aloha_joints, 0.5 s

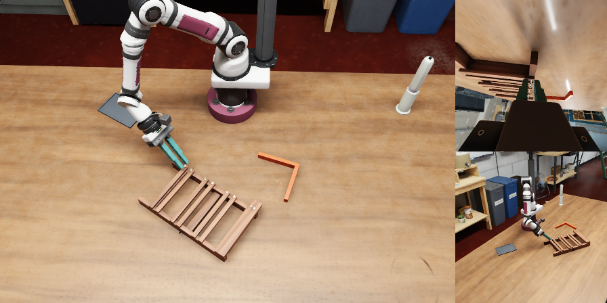R joints 56 42 122 39 59 1, 278 -136 55, 38 56 -74, -85 53 -4, 12. Camera 903 62 1084, -55 -5 -84, -6 100 -3
[0.975, 0.725, 2.132, 0.686, 1.028, 0.015, 0.15]

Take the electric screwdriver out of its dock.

[0.863, 0.519, 2.231, 0.571, 1.004, 0.165, 0.15]
